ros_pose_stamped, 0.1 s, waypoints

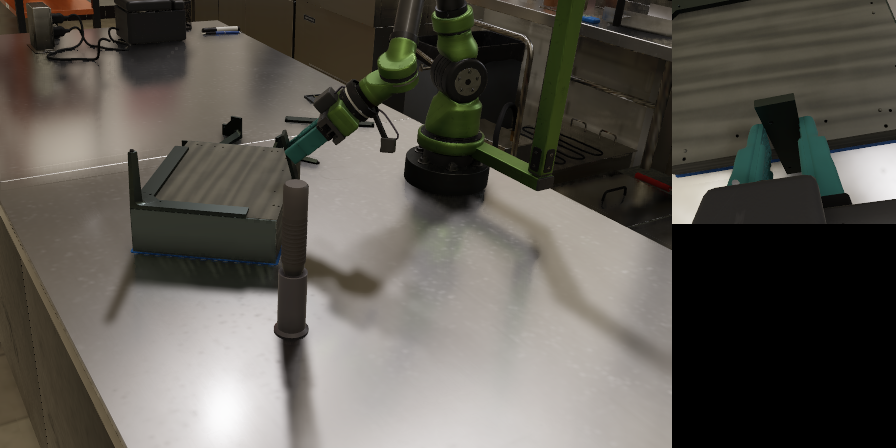R 373 38 135, 56 -46 -69, -60 -80 4, 25. Camera 977 1098 604, -49 -75 -44, -85 52 5
pose: {position: {x: 0.3725, y: 0.0377, z: 0.1347}, orientation: {x: 0.874, y: -0.284, z: 0.369, w: 0.142}}
gripper: {position: 0.0248}

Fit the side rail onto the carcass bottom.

pose: {position: {x: 0.3706, y: 0.0154, z: 0.1747}, orientation: {x: 0.904, y: -0.285, z: 0.289, w: 0.134}}
gripper: {position: 0.0000}
